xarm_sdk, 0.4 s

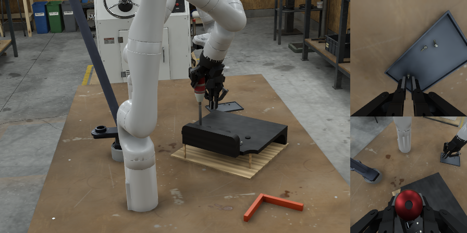R 279 -20 278, -27 51 -82, 88 47 0, 37. L 382 391 29, -6 -10 -99, 85 -53 0, 10. Camera 100 -1606 814, 5 92 -38, 100 -7 -4
right.set_servo_cartesian([279.0, -20.4, 278.3, -179.9, -35.0, 117.9])
right.set_gripper_position(370)
left.set_servo_cartesian([382.0, 390.8, 29.3, -179.9, 6.8, 58.0])
left.set_gripper_position(100)

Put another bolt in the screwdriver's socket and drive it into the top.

right.set_servo_cartesian([279.0, -20.5, 278.9, -179.9, -35.0, 117.9])
right.set_gripper_position(274)
left.set_servo_cartesian([381.9, 391.0, 28.5, -179.9, 6.8, 58.0])
left.set_gripper_position(12)
